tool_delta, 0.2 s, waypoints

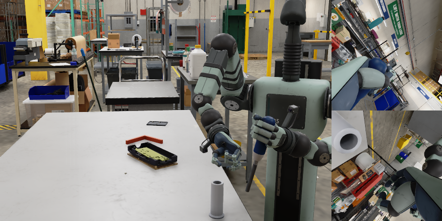R 160 402 1061, -41 35 -84, 91 23 -35, 7, tips 14 26 91, 15 53 92, 6 37 62, -8 34 55. L 197 235 937, -92 -40 3, 0 8 100, 0, tips 30 -53 87, 16 -30 66, 5 -27 63, -7 -23 60. Base. Camera 589, 0 22 98, 100 1 0

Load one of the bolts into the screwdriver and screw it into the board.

R525460483500514505500t500500500i500500500m500500500r500500500 L501500500500499500500t498489493i500493477m501492478r499487479 B500500500
